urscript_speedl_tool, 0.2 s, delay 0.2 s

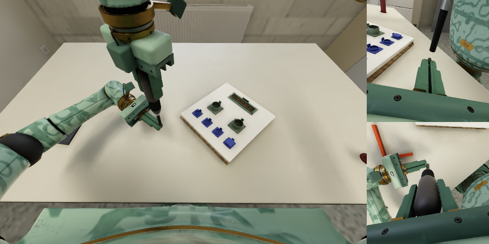R -74 217 223, 0 100 0, 82 0 -57, 34. L -88 400 233, 80 19 -56, -57 0 -82, 2. Base. Head 0 58. Camera 507, 0 85 53, 100 0 0

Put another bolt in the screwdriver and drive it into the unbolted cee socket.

speedl(in_tool([-0.001, -0.014, 0.019, 0.00, 0.00, 0.00]), a=5) # right
rq_move(255) # right
speedl(in_tool([0.000, 0.000, 0.000, 0.00, 0.00, 0.00]), a=5) # left
rq_move(255) # left
set_base([0.000, 0.000, 0.00])
set_head([0.00, 0.00])
